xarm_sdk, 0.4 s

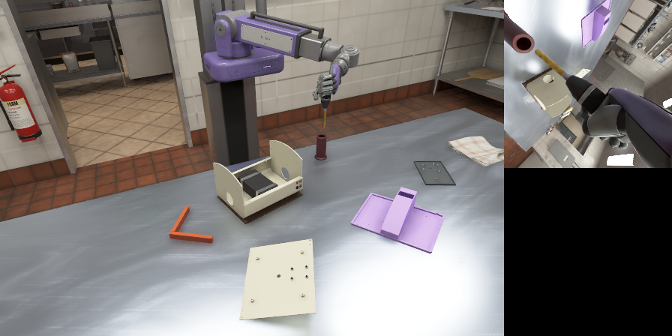R 584 100 278, -13 -98 -16, 97 -9 -22, 0, tips 37 65 102, 19 31 75, 5 29 74, -8 26 68, -19 28 64. Base. Camera 1616 -464 711, -81 26 -53, 34 94 -6
arm.set_servo_cartesian([583.8, 100.0, 277.7, -126.6, 74.0, 136.7])
arm.set_gripper_position(0)
arm.move_thumb(36.6, 65.2, 102.0)
arm.move_index(18.9, 31.1, 75.1)
arm.move_middle(5.5, 28.6, 74.0)
arm.move_ring(-8.3, 26.0, 68.5)
arm.move_little(-19.2, 28.2, 64.4)
base.move(0.0, 0.0, 0.0)

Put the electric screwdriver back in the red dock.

arm.set_servo_cartesian([580.4, 95.9, 233.1, -127.9, 73.7, 135.6])
arm.move_thumb(33.9, 75.0, 95.3)
arm.move_index(19.4, 30.1, 52.2)
arm.move_middle(5.5, 28.2, 72.8)
arm.move_ring(-9.3, 29.0, 53.4)
arm.move_little(-17.2, 29.1, 64.3)
base.move(-0.1, 0.1, 0.0)
